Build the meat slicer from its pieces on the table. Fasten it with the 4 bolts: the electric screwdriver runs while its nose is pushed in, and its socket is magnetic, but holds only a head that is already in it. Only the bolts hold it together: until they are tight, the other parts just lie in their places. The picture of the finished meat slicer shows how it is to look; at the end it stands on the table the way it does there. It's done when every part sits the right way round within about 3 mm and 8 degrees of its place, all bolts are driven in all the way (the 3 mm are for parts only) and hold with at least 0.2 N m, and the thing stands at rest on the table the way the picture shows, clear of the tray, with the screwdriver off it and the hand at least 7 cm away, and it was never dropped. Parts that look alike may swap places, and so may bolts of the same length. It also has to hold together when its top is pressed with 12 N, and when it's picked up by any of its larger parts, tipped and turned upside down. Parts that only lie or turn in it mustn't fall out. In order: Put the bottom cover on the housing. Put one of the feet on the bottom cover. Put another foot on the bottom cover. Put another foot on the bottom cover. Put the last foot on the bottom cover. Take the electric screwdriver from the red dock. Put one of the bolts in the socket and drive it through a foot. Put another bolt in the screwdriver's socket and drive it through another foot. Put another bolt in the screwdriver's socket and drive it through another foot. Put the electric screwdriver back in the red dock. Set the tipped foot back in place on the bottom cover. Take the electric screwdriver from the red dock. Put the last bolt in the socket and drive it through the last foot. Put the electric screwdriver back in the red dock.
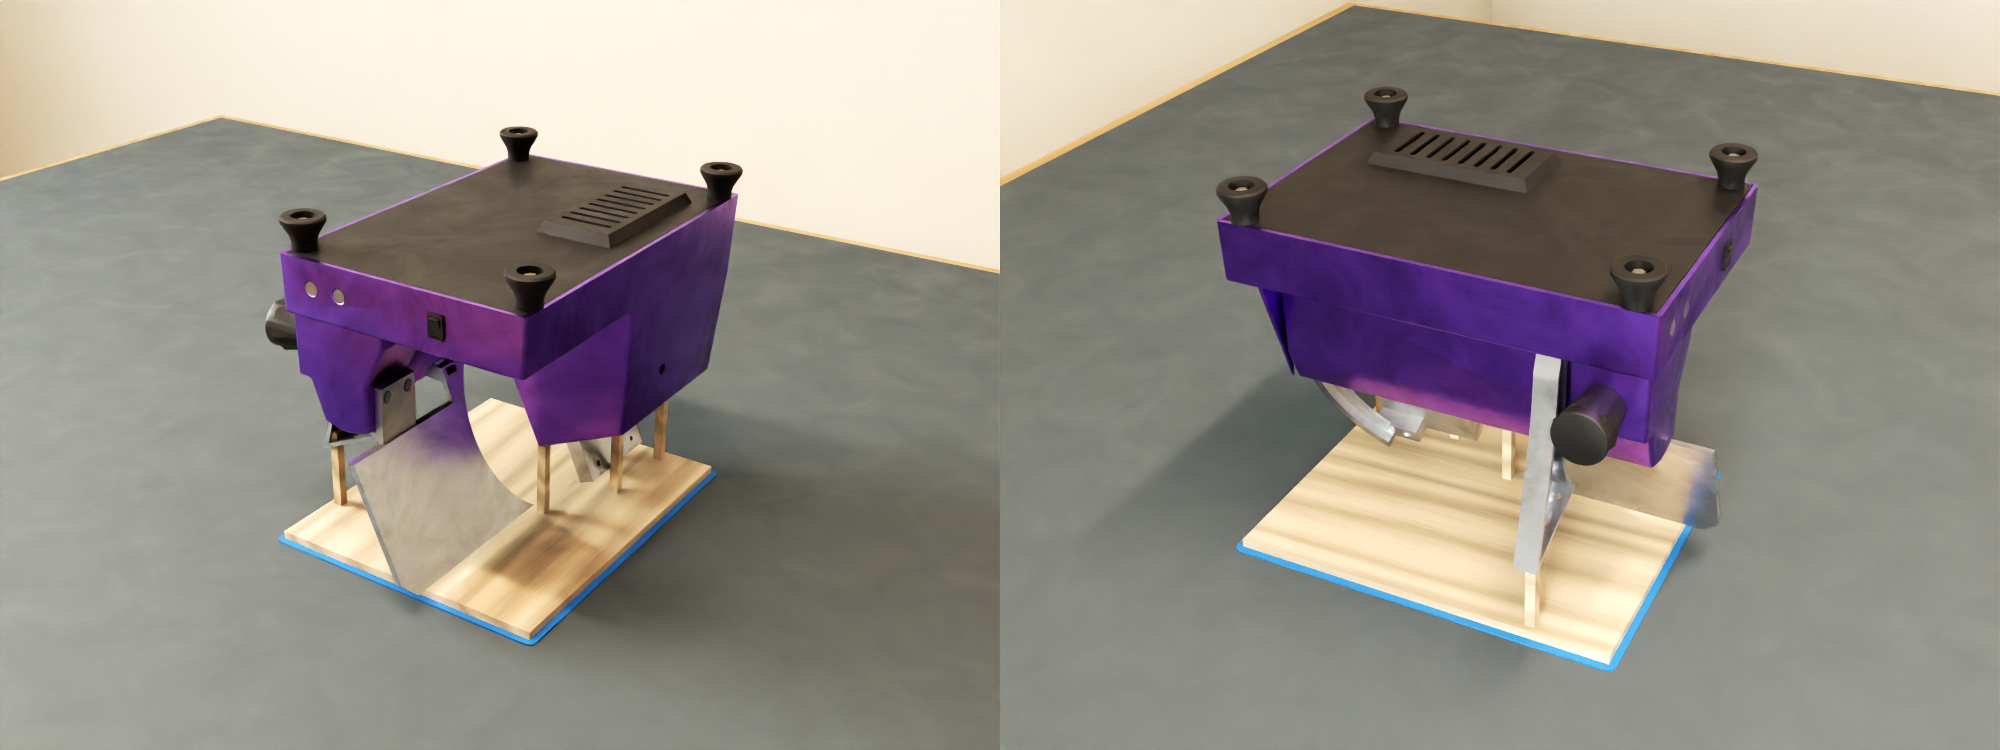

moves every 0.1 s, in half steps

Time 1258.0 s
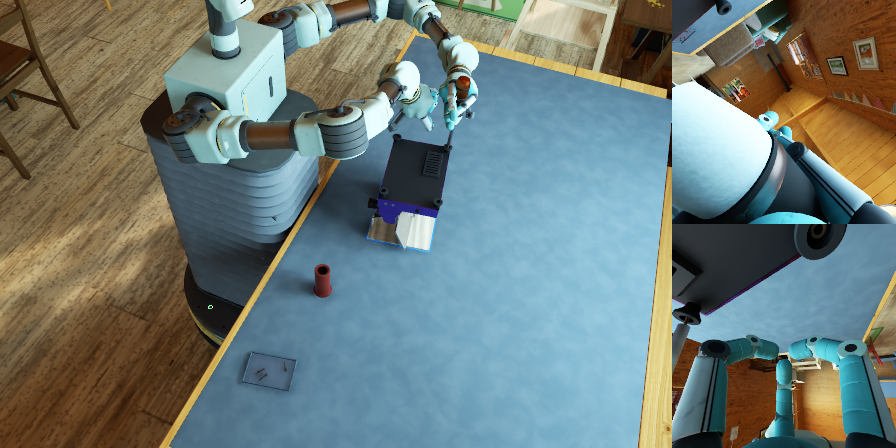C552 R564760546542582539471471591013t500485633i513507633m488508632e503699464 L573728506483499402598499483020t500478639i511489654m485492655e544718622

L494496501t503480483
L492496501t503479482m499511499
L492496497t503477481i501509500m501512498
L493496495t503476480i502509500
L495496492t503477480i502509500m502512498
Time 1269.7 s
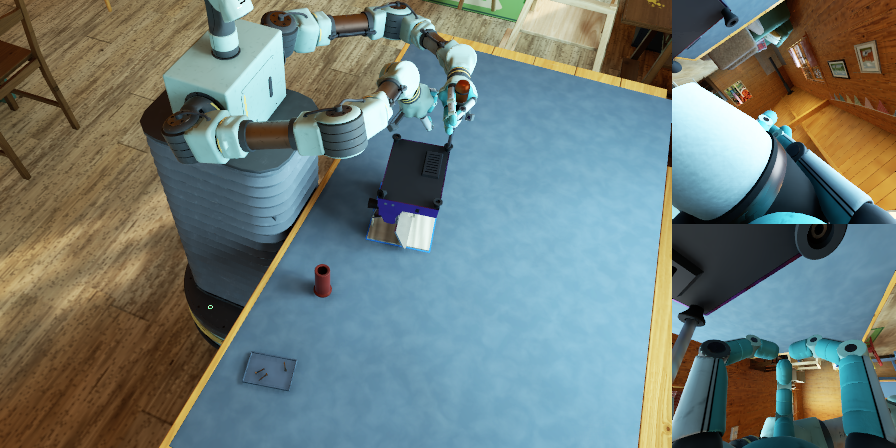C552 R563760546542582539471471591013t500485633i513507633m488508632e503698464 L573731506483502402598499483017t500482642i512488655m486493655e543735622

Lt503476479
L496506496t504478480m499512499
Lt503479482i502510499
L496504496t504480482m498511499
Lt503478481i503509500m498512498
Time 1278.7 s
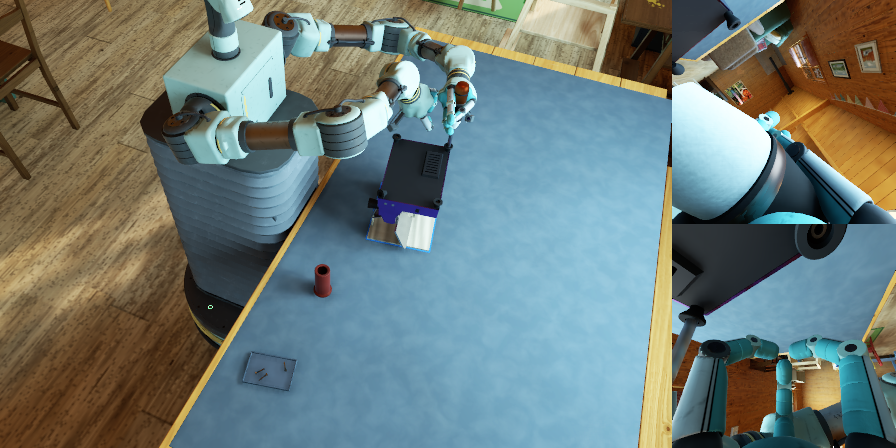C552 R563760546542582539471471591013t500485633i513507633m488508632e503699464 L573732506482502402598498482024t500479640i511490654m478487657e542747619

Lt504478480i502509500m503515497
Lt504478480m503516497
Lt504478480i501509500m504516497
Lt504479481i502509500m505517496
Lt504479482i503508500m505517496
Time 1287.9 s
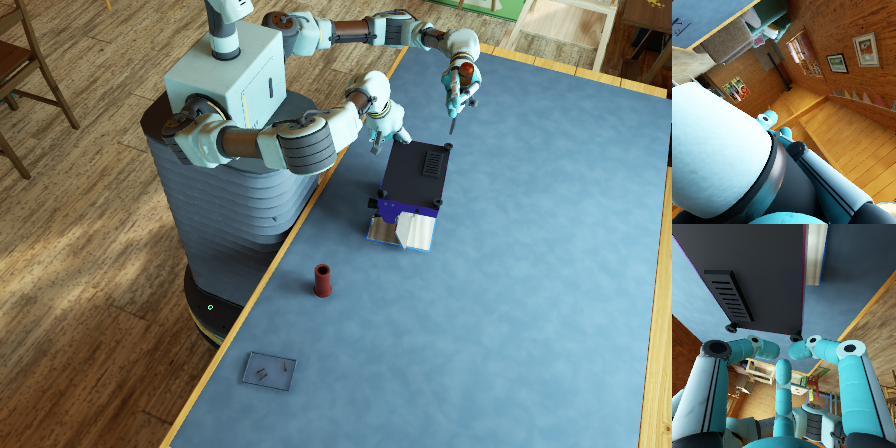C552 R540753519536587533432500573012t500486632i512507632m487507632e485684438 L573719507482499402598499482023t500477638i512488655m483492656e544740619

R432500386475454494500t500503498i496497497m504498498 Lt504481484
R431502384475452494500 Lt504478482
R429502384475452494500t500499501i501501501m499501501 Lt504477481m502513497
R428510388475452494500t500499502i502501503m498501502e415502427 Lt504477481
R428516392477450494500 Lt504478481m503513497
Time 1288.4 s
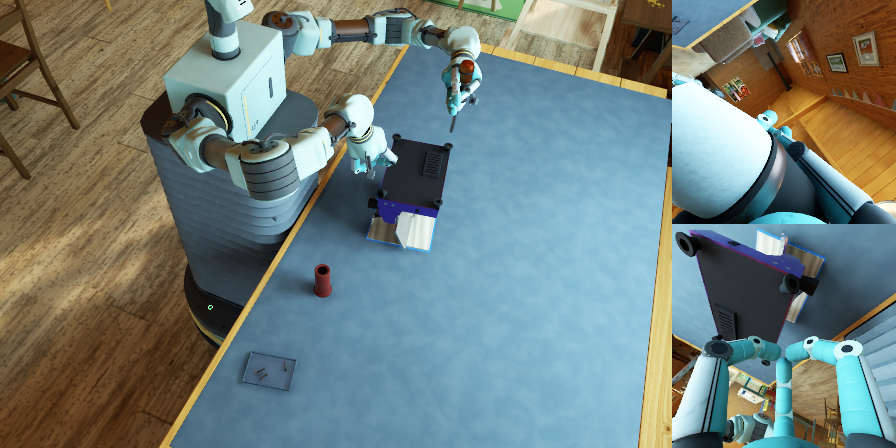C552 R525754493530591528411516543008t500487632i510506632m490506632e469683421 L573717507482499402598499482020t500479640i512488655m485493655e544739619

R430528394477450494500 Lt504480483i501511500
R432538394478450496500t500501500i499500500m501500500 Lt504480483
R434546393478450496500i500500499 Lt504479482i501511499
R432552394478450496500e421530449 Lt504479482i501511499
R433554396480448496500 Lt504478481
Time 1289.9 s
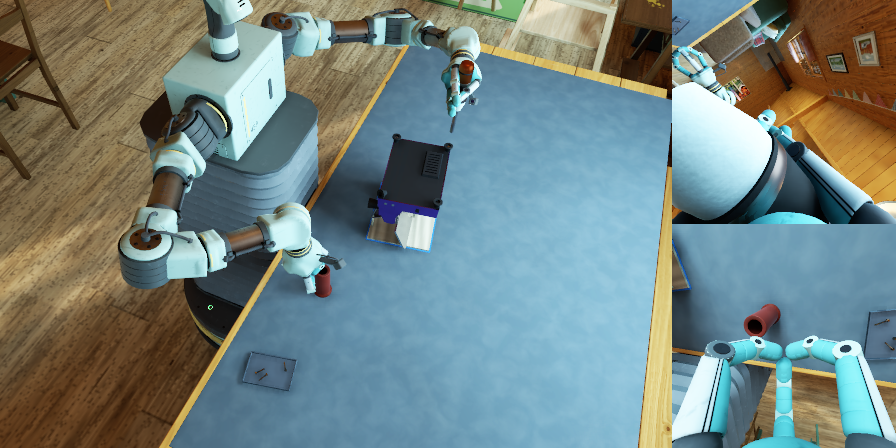C552 R486784428513598513426518435006t500489633i510505633m490506632e414711394 L573717506482499402598499482018t500483643i513487656m486493655e544740619

R437552397486448503500m501500500 Lt504477481m500511498
R437552397486448503500m501500500 Lt504477481
R437550397486448503500i499499499 Lt504477480i497514497
R435548397486446505500t500501500i499500500e450538506 Lt504478481
R435548397486446505500 Lt504479481i499513498m500511498
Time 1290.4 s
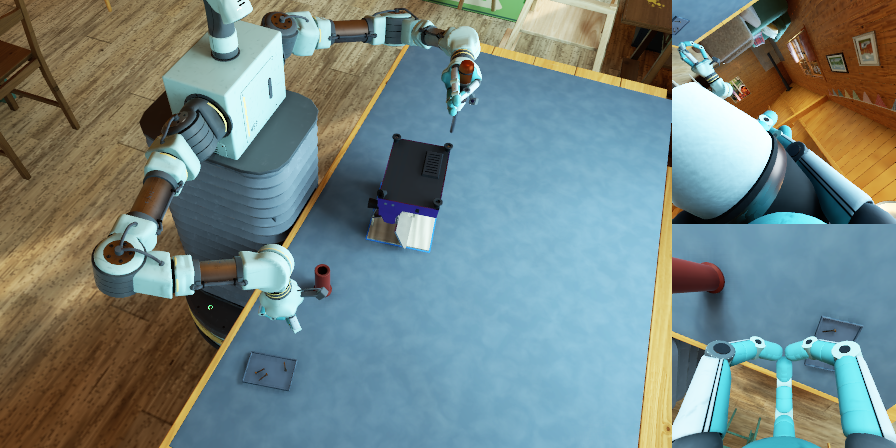C552 R473794407507599507455510411005t500489633i509505632m491506633e400719395 L573717506482499402598499482018t500479640i511489655m486493655e544740619

R435548397488446505500 Lt504479481i500512498
R435548399488446505500i500499500 Lt504480482i501511498m499510499
R440546407491450507500m501499500 Lt504481483m498510499
R447540418491454507500 Lt504481483i500512498m499511499
R458530437492464505500 Lt504481484i500512498m500511499
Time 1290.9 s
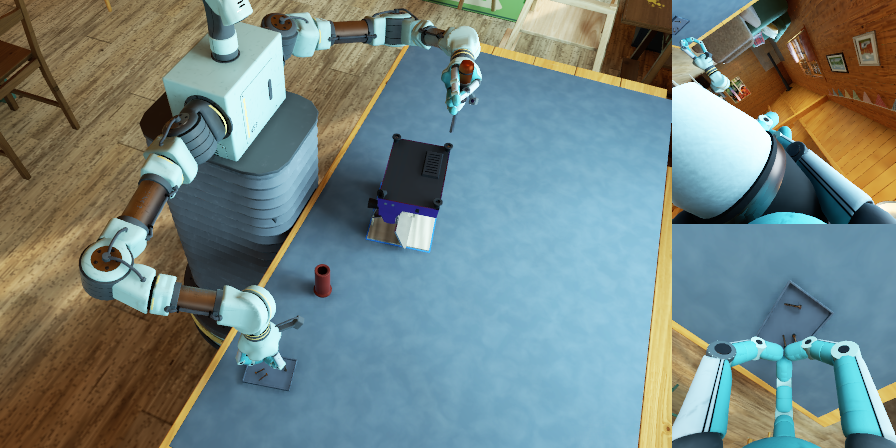C552 R460805387501600502489502401003t500490633i509505633m491505633e393725397 L573717506482500402598499482020t500478639i510490654m484492656e544740619

R470520456494476505500 Lt504481484
R482510476496486502500 Lt504479482i501511499
Lt504478481m504515497
Lt504478481
Lt504479482i500510499
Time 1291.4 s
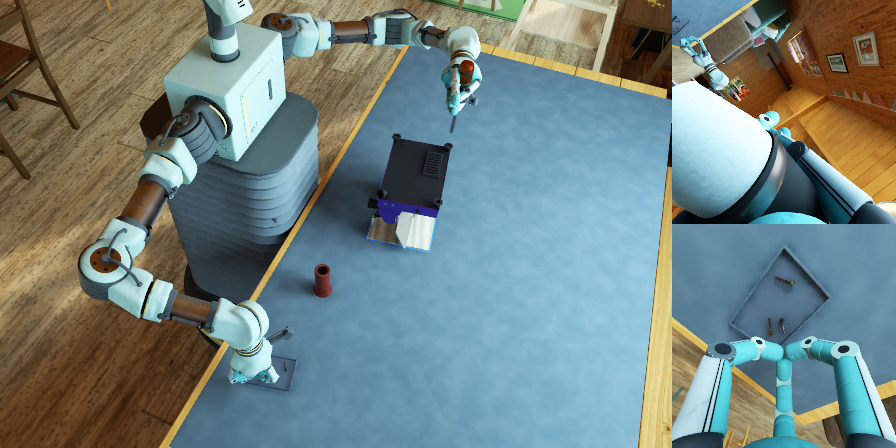C552 R457808380500600500500500400003t500490633i509505633m492505632e392725397 L573717506482499402598499482021t500478638i510490654m483490656e544740619

Lt504481483i501509499m502514497
Lt504481483i502509500
Lt504481484i502508500m500513497
Lt504482484i502508500m500513497
Lt504481484
Lt504481484i500510499m501513498
Lt504482484i500510499m501513498
Lt504480483m500512498
Lt504481484m498511498
Lt504482485i499510499m498511499
Lt504482485m498511499
Lt504481484m498511499
Lt504480483
Lt504481484i497512498m500512498
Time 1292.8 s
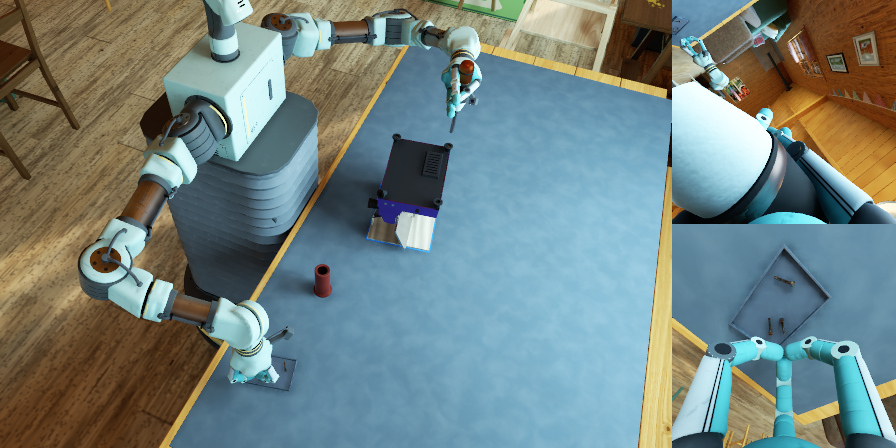C552 R457808380500600499500499400003t500490633i509505633m492505632e392725397 L573717506482499402598499482026t500480640i517485657m482491656e544740619

Lt504482485m502513497
Lt504483486i498512498
Lt504483485i497513497m501513497
Lt504482485i497513497m500512498
Lt504482485i498512498m500511498
Lt504484486m500511498
Lt504483486m500511498
Lt504484487m500511498
Lt504484487i500511499
Lt504483486i501511499
Lt504483486i501511499
R500500504 Lt504483486i501511499m500510499
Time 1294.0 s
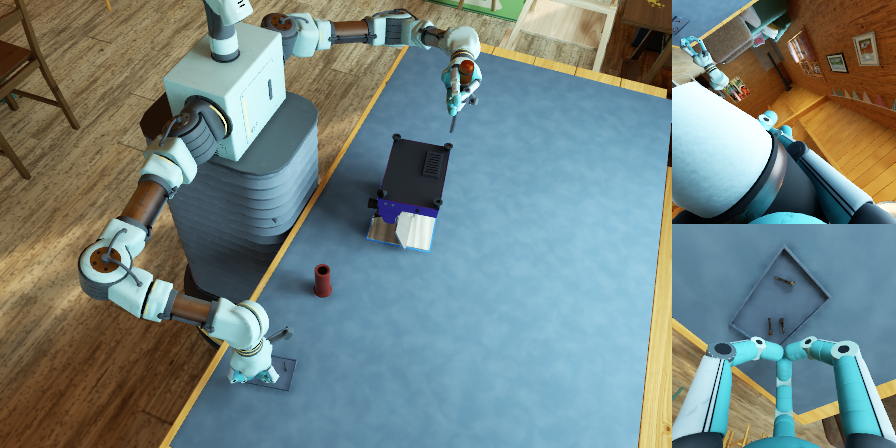C552 R457808380500600499500499400003t500490633i509504633m492505632e392725397 L573717506482499402598499482019t500480640i512488655m486494655e544740619

R503506508 Lt504484487
R509516513 Lt504485487m499510499
R516526519 Lt504485487
R520530518e531506491 Lt504485488m500510498
R518532519 Lt504486489
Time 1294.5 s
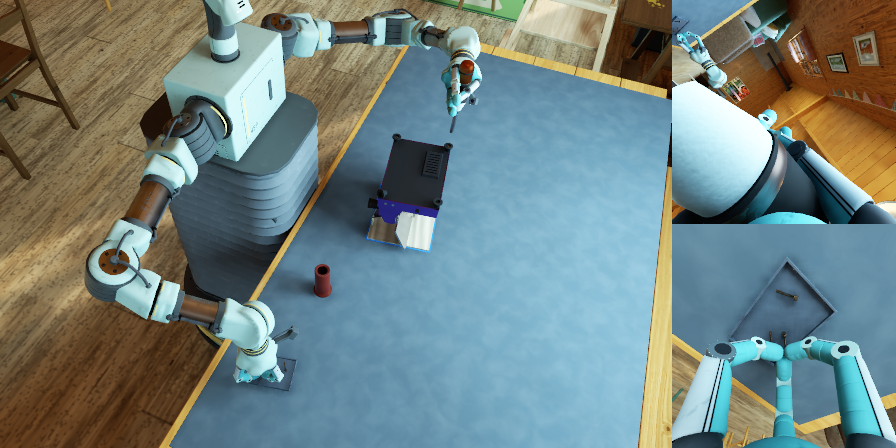C552 R459812383499600499500499400003t500490633i509504633m492505632e395725396 L573717506482499402598499482023t500478638i513488656m483492656e544740619

R513528515 Lt504487489i499510498m501510498
R507522509 Lt504486488m502510498
R503514506 Lt504486488
R498510502 Lt504487489
Lt504487490
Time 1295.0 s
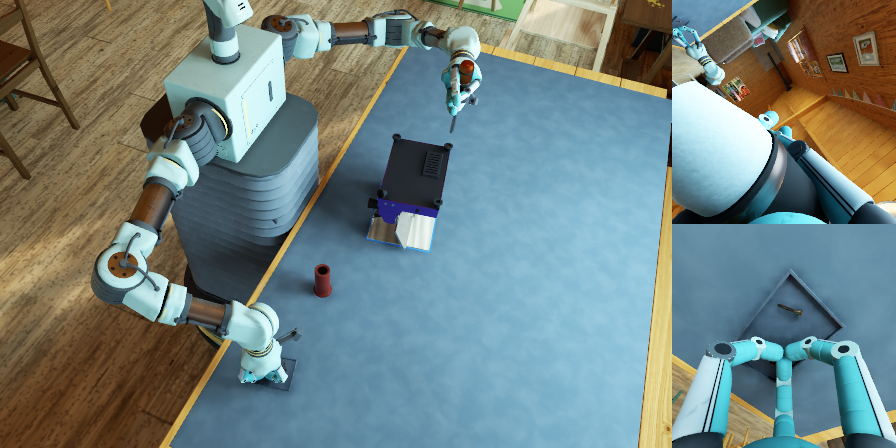C552 R461817384499600499500499400003t500490633i509504633m492505632e398726396 L573717506482499402598499482021t500477637i511489654m485493655e545741619

Lt504488490i502508500
R498498502 Lt504487489
Lt504486489
Lt504488490i500509499
Lt504487489m500509499
Lt504486489
Lt504487489i500509499m501509499
Lt504487490m501509498
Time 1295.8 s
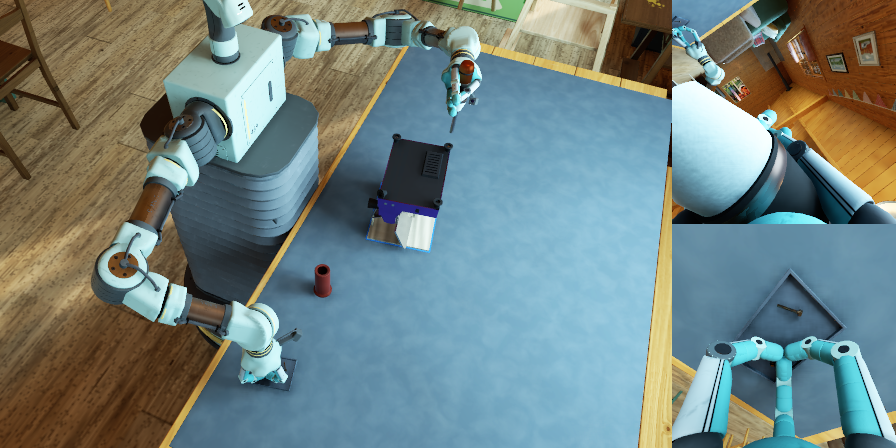C552 R461817384500600499500499400003t500490633i509504633m492505632e398726395 L573717506482499402598499482024t500478639i513488655m482491657e545741619

R500498502 Lt504486488m503510498
R500500502 Lt504486489m507512497
R500502502m499501501 Lt504486489m508514496
R504504504 Lt504487489i499508499m508514496
R510506505 Lt504486488m503511497
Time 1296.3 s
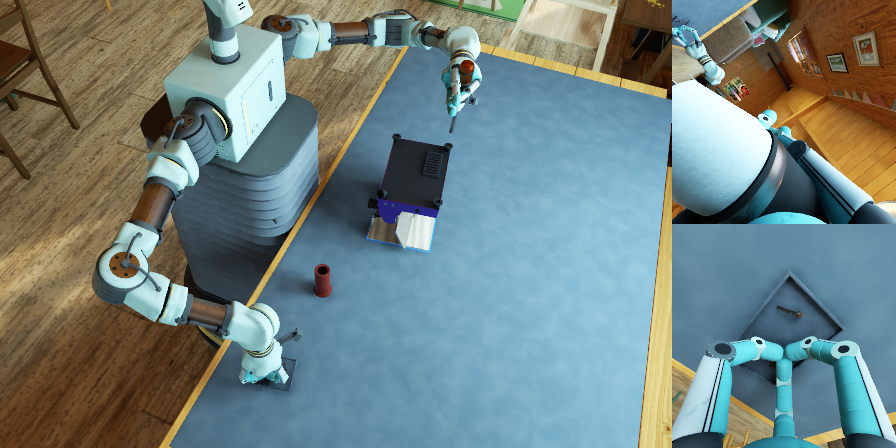C552 R461817384500600499500499400002t500490633i509505633m493504631e399726395 L573717506482499402598499482021t500479639i513488655m485492656e545741619

R517504507e524506496 Lt504486489m507514495
R521504508m498501503 Lt504487490m501510497
R523502510t500501500 Lt504486489m500510497
R523500510m497502505e526506496 Lt504485488m500510497
R517498507 Lt504485488m500510497
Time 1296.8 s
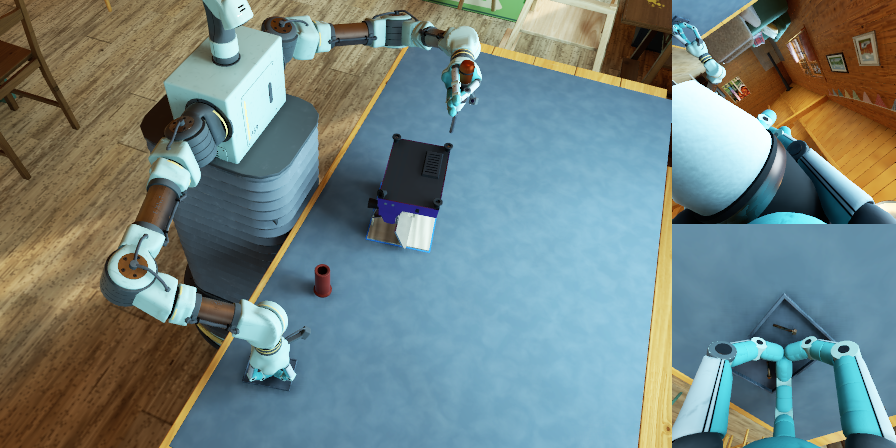C552 R466818386500600499500499400002t500490633i509504633m493504631e403727395 L573717506482499402598499482021t500480640i513488656m485491656e545741618

R508494505m496502505 Lt504485488m500510496
R502488504m496502506 Lt504486488
R498486502m496502505 Lt504486488i498508498m502511495
Lt504486489m499509496
R498492502 Lt504488490i499508499m495507499
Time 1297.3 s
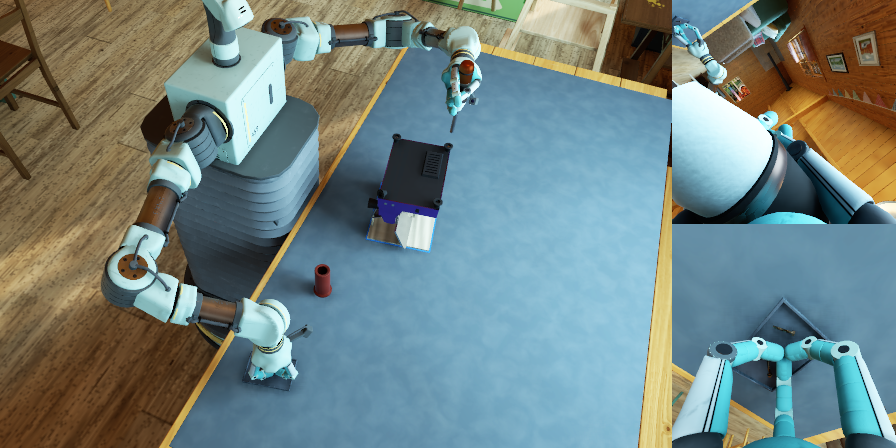C552 R466816386499600499500499400004t500491633i509504633m489506636e403727395 L573717506482499402598499482016t500478638i511489654m490496651e545742618

Rm499501500 Lt504487490m494505500
Rm502499498 Lt504487489m495505501
Rm502499497 Lt504487489i500508499m493504502
Rm502499497 Lt504486489i500508499m495505501
Lt504487490m495505501
Lt504488490
Lt504486489m497506501
Lt504486489i501507500m499506500
Lt504486489m499506500
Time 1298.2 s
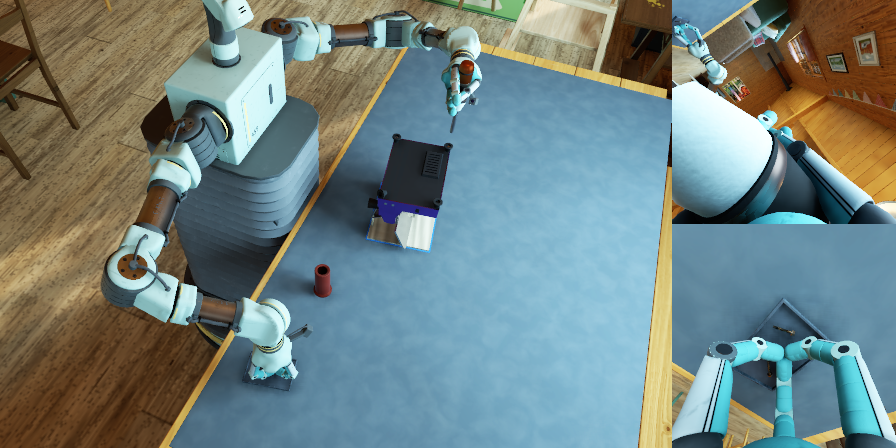C552 R467816386500600499500499400003t500491633i509504633m491505633e403727395 L573717506482499402598499482021t500479640i512488655m484493655e545742619

Lt504486489
Lt504486488i500508499
Lt504486488
R498496502 Lt504486489i499509499
R496492500 Lt504488490i499509499
R492484497t500498500i501501500m499501500 Lt504487489
R481476490e478508504 Lt504486489m500508499
R471468485t500496500i503502500m497502500 Lt504487490i498509498m501508499
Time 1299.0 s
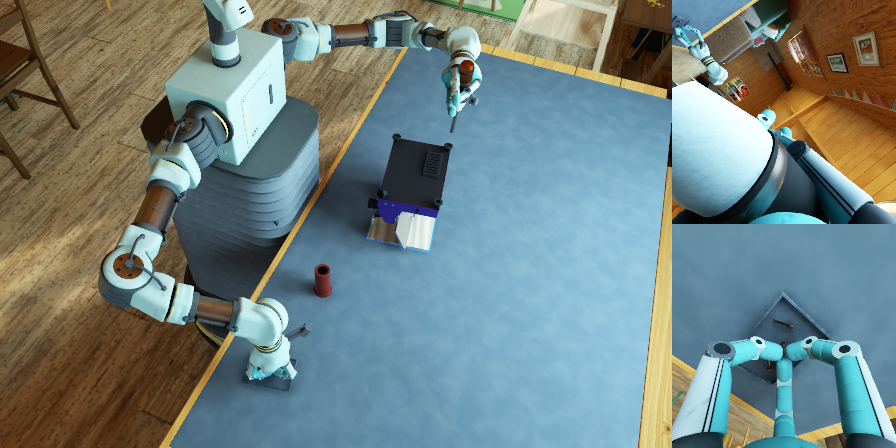C552 R466814385500600499500499400005t500489633i509505633m491506633e401727395 L573717506482499402598499482024t500478638i514487656m484491656e545742618

R458464480i503502500 Lt504487490
R458466480t500496500i503502500m497502500 Lt504486488i499509498
R462472483t500498500m498501500 Lt504486488i499509499
R475482488 Lt504486489i499509499m502509499
Lt504487490
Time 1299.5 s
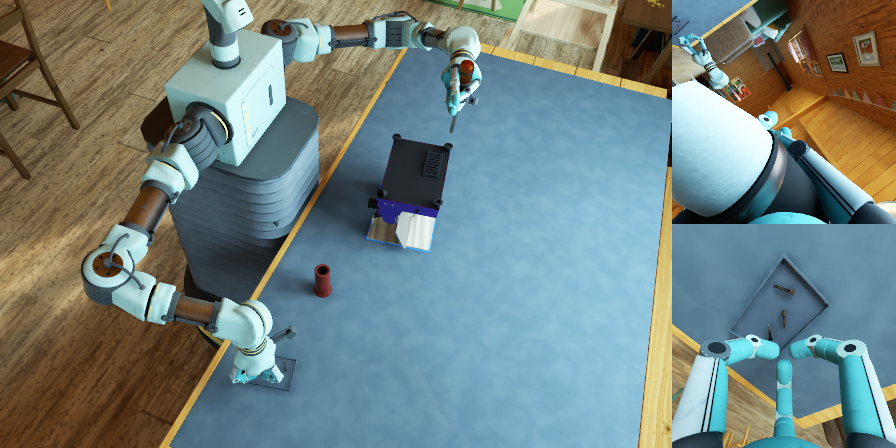C552 R458809381500600499500499400013t500485633i513507633m487508633e392730397 L573717506482499402598499482022t500479639i511489655m482490656e545742618

R494494499 Lt504487490i501508499m502509499
Lt504485488m504511498
Lt504486488m507512497
Lt504486488i500508499m507513497
Lt504486489m506512497
Lt504487489
Lt504487490m505511497
Lt504486489i500507500
Lt504486489i501507500m502510497
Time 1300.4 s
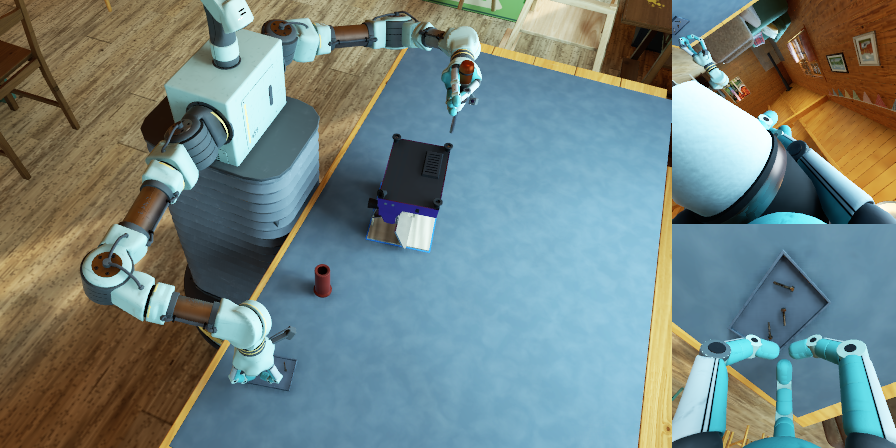C552 R458808381500600499500499400013t500485633i513507633m487508633e392730397 L573717506482499402598499482018t500480640i511489655m487493655e545742618

Lt504485488i502507500m500509498
Lt504486488i501507500
Lt504486488
Lt504486489i500507500
Lt504487490i497509498
Lt504487490i495510498m499508499
Lt504486488i494512497
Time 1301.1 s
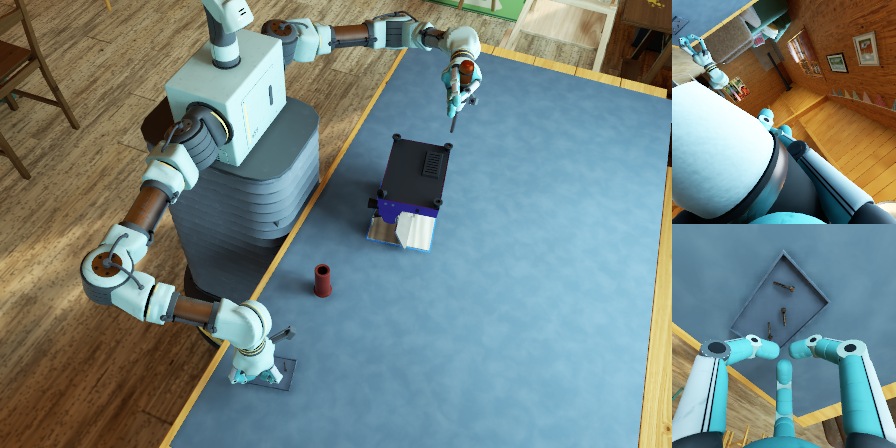C552 R458808381500600499500499400013t500485633i513507633m487508633e392730397 L573717506482499402598499482021t500480640i515485656m487493654e545742618

Lt504486488i493513497m498508499
Lt504485488i498510498
Lt504487490i494513496
Lt504486489i500509498m497507500
Lt504486489i494513496
Lt504485488i494512496m499507499
Lt504486488i501509498m500508499
Lt504486488i502509497
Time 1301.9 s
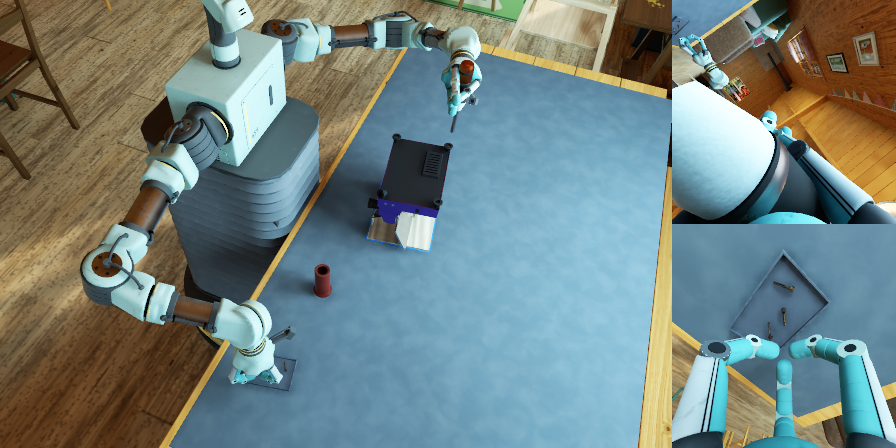C552 R458808381500600499500499400013t500485633i513507633m487508633e392730397 L573717506482499402598499482021t500480640i512487656m484492655e545742618

Lt504486489m500508499
Lt504487489i499510496
Lt504487490i500508497m501508499
Lt504487490i504505499m501508499
R498498502 Lt504487490
R502504504500498500500 Lt504485488i505505501m502510498
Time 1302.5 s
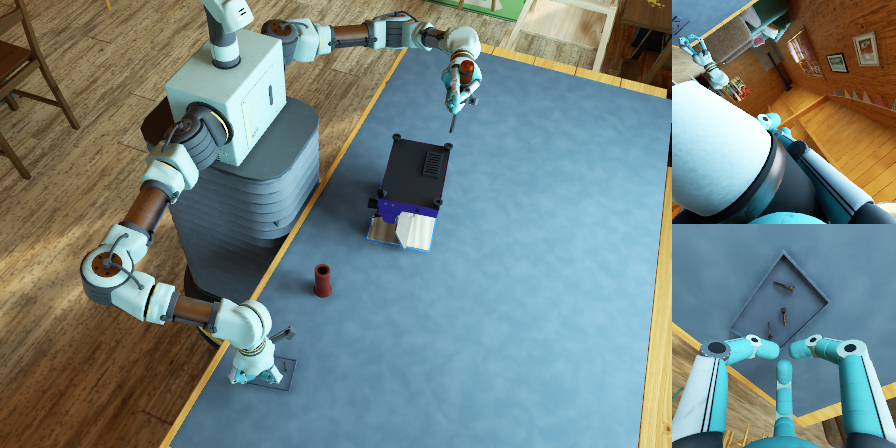C552 R458808381500600499500499400013t500485633i513507633m487508633e392730397 L573717506482499402598499482019t500480640i509491651m483490656e545742618

R508512505500494500500t500501500i499499500m501499500 Lt504486488i506504502m503510498
R515524509500488500500i499500500 Lt504486488i504505502
R519532510500484500500 Lt504486489i505504502
R519534512500486500500 Lt504488490i503505501
R515532511500488500500 Lt504487489m501509498
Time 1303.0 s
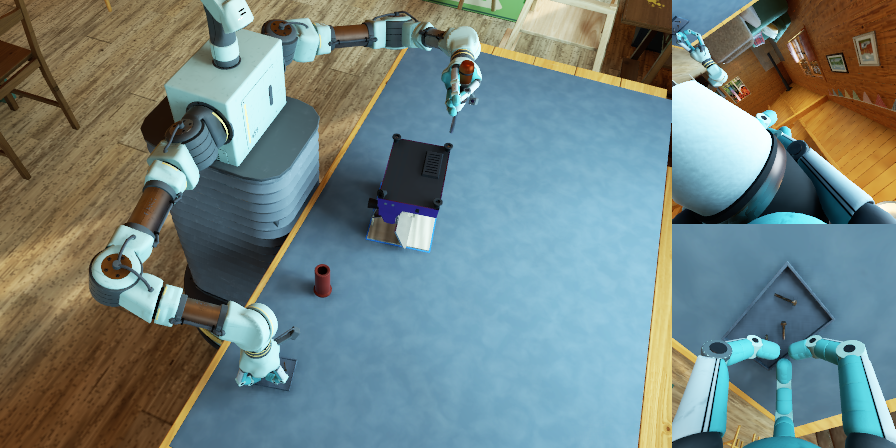C552 R461814382499600500508500400011t500486633i512507633m488507632e396729396 L573717506482500402598499482022t500479639i513488655m484491656e545742618

R509524509 Lt504486489i501506500
R503518506e512510497 Lt504487490i500506500m501509498
R500512502 Lt504487490
R498508502 Lt504486488i500506500m500509499
Lt504486488i501506500
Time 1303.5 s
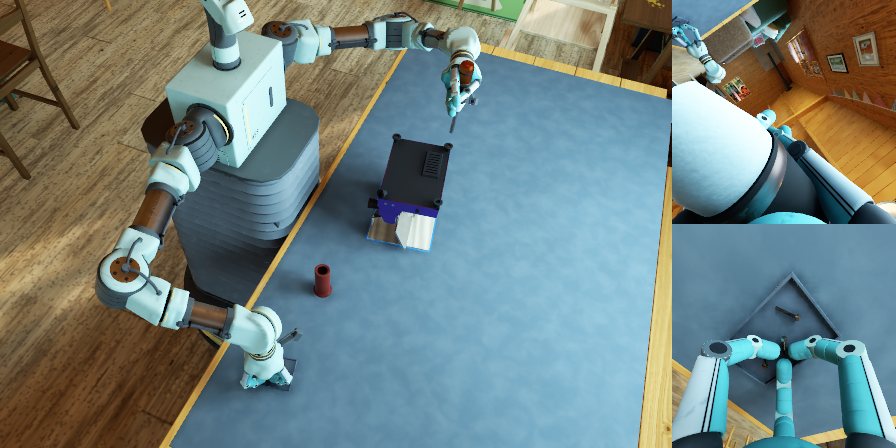C552 R462818383499600500511500401011t500486633i512507633m488507632e399731395 L573717506482500402598499482020t500480640i514487655m486493655e545743618

L498496502t504486488m499509499
Ri500499500 Lt504487490
R498500500 Lt504487490i499508499
Lt504487490i498508499m500508499
Lt504485488
Rm500501501 Lt504486488i498508499
Lt504486488i497509499
Lt504486488
Lt504487489i497509498
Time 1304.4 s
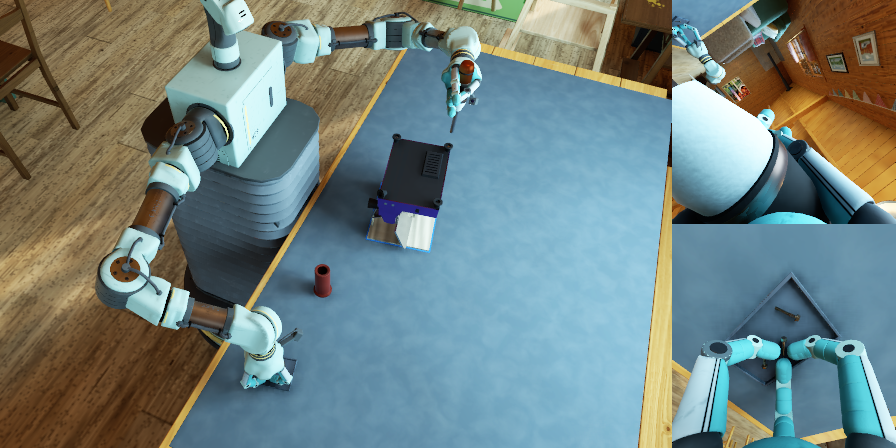C552 R462818383499600500511500401010t500486632i512506632m488506632e399731395 L573717506482499402598499482026t500477637i516486656m483492656e545743618

R498502502 Lt504488490i495510498
Rm500502501 Lt504487490i496510498
Lt504488491m502509498
Rt500501501m500501501 Lt504487490i499508499
Rt500501499i499499499m501500499 Lt504485488m502509498
Rt500503498i496498497m504498497 Lt504485488i499508498
Rt500504497i493496496m507496496 Lt504486488
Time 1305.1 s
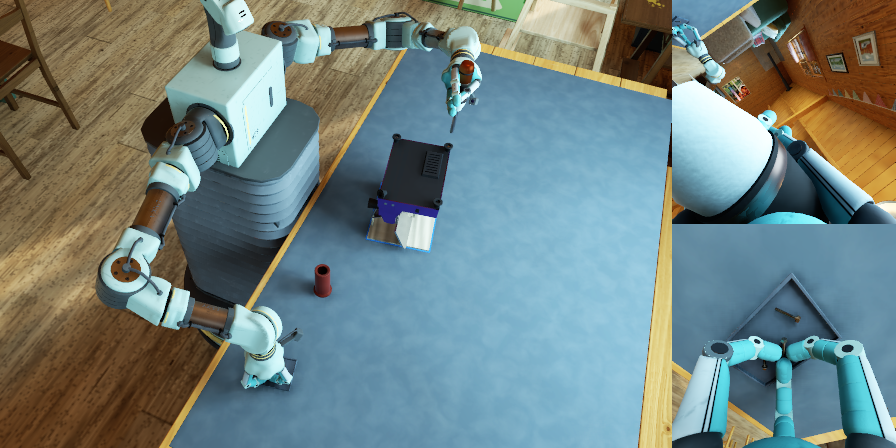C552 R462818383499600500511500401005t500489631i509505631m491505630e399731395 L573717506482499402598499482019t500480640i512488655m486493655e545743618

Rt500504498 Lt504485488i499509498
Ri496498498m504498498 Lt504486489
Rt500501500i498499499m502499499 Lt504487489i501507500m500507499
Rt500501501i498499500m501500501 Lt504486488
Rm501499500 Lt504486489
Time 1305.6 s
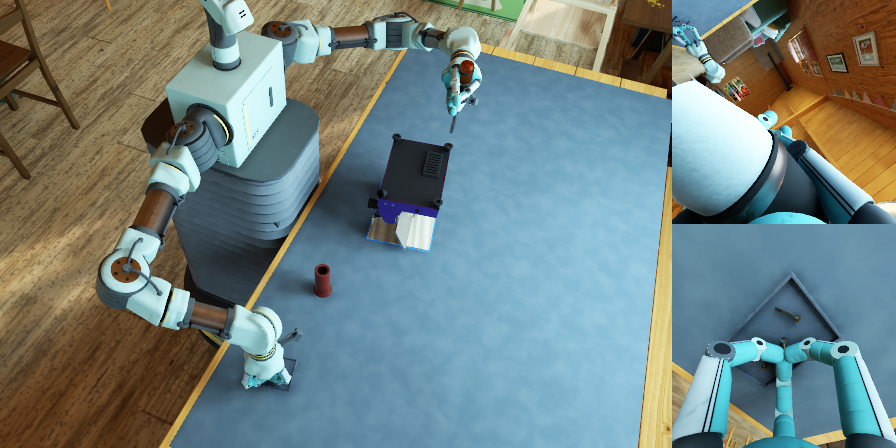C552 R462819383499600500511500401000t500491631i507504631m493504630e399731395 L573717506482499402598499482021t500477638i512488655m486493655e545743618

Ri498499499m502499500 Lt504487490
Rt500502500i497498498 Lt504487490i500508499m499507499
R498500500 Lt504486488
Lt504486488
Rm503498498 Lt504486488
Lt504487490
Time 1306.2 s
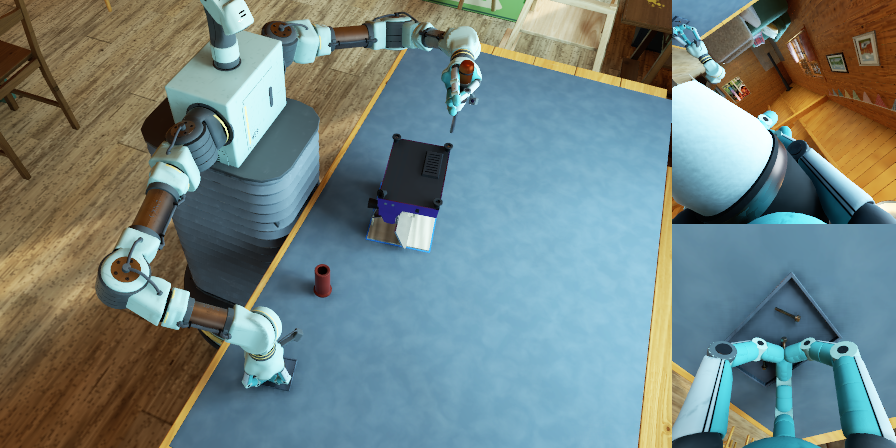C552 R462818383499600500511500401000t500492631i507504631m493504631e399731395 L573717506482499402598499482020t500479639i511488655m485492655e545743618

Lt504487490
Lt504487490i501507500
Lt504485488
Lt504486488i501507500
Lt504486488
Rm503499499 Lt504486488
Lt504487490i500508499
Lt504487490
Rt500502499 Lt504487490i499508499
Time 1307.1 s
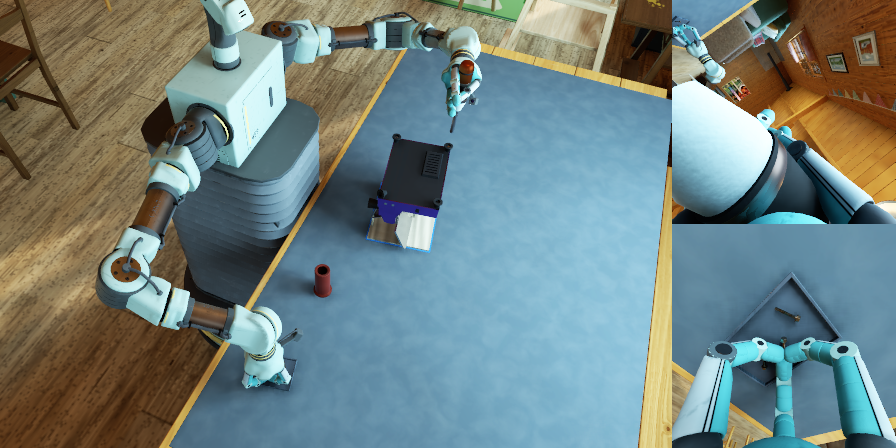C552 R462818383499600500511500401000t500492631i507504631m493504631e399731395 L573717506482499402598499482022t500480640i514487656m485492655e545743618

Lt504486488i497509498
Lt504486488
Lt504485488i497509498
Lt504487490i499508499
Lt504487489i499508499
Lt504486488m499508500
Lt504486489i500508499
Lt504487490
Lt504487489i501507500m499508499
Lt504485488
Lt504486488i501507500
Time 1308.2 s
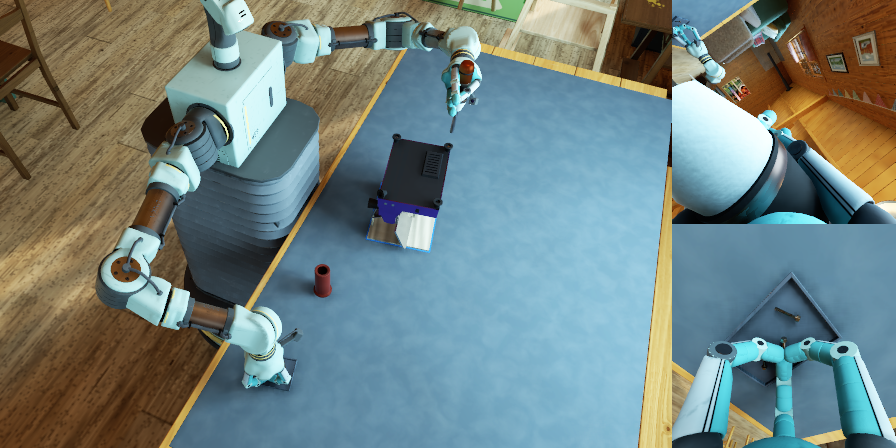C552 R462818383499600500511500401000t500492631i507504631m493504631e399731395 L573717506482499402598499482025t500479639i514487656m482490656e545743618

Lt504486489m501509499
Lt504486489m502509498
Lt504487490i498509498m502509498
Lt504485488i497510498
Lt504486488m503510498
Ri496498497 Lt504486488m503510498
Lt504486489
Lt504487489
Lt504487490
Lt504487489
Lt504487490
Lt504486489m500508499
Lt504487489
Lt504485488
Lt504486488i500507499
